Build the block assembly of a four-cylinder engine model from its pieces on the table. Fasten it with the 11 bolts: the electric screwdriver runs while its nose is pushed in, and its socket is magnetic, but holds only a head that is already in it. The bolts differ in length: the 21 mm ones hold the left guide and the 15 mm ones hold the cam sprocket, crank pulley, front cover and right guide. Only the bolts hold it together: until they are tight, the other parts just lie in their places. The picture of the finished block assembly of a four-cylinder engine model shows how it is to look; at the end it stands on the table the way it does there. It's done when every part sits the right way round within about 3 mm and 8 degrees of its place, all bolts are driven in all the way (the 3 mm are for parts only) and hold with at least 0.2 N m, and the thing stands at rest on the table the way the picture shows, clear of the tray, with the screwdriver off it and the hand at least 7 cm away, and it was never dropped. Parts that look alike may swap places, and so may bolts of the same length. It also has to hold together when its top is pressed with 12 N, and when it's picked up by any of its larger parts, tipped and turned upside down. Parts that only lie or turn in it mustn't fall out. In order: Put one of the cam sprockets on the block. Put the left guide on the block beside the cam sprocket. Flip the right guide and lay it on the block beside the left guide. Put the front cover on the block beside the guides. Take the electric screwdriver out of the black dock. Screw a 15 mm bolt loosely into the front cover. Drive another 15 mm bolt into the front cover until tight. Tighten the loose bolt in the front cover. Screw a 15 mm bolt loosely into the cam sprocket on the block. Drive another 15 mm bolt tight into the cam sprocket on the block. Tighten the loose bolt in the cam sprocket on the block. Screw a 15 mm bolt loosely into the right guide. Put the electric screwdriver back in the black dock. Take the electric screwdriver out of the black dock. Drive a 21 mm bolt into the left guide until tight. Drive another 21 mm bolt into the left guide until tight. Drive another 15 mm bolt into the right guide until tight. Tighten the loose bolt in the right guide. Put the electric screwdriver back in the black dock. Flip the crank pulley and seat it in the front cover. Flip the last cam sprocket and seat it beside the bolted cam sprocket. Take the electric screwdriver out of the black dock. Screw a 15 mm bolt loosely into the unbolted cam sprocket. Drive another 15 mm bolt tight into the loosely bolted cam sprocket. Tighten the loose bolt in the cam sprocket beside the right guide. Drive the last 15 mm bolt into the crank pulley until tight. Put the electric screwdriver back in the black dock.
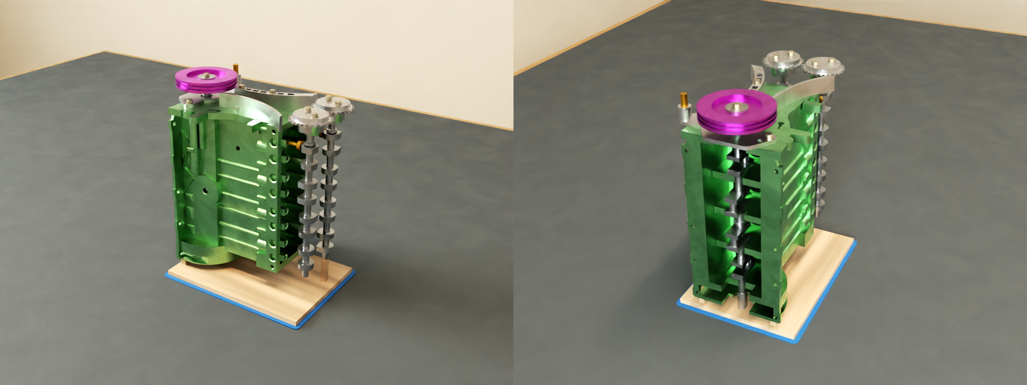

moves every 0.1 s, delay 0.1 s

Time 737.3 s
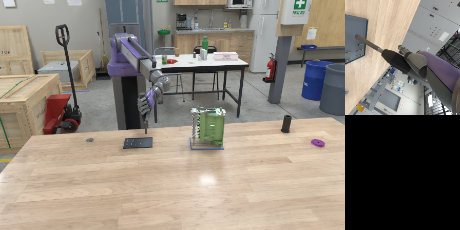C525 R450620524409530472531507405000t566596579i521546590m505537585r489534580l472542575e474593585

Rl500499498
hold
Rr500499496
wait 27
R498495501500501499500
R495491501500503499500
R489493502500507499500
R482500504501512499500
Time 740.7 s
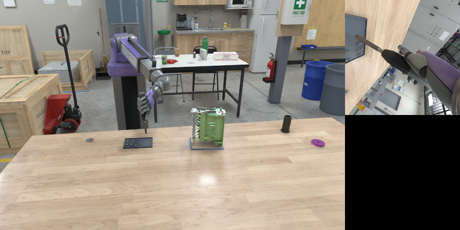C525 R449618524408531475528506404000t566596579i521546590m505537585r489534580l472542575e474591584

R479505504502516498500
R478507504503518498500
R477507503502518498500
R475507503502518499500
R475507503502517499500
